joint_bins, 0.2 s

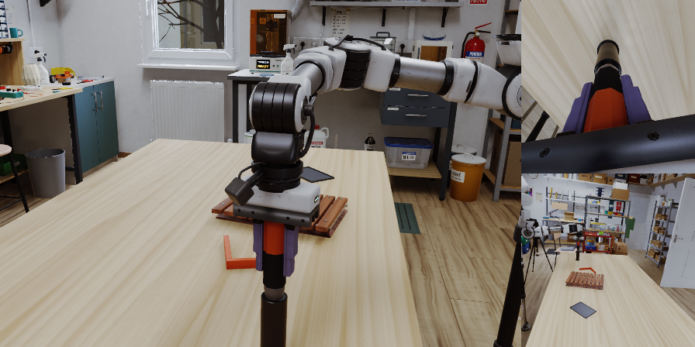R joints -4 99 -98 79 -80 84 6, 675 413 167, 0 0 -100, 97 -24 0, 31. Torso joints 655. Base. Camera 604 1042 494, 14 -95 -29, -99 -15 1

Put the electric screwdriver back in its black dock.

127 127 127 127 128 128 128 0 128 128 128 128
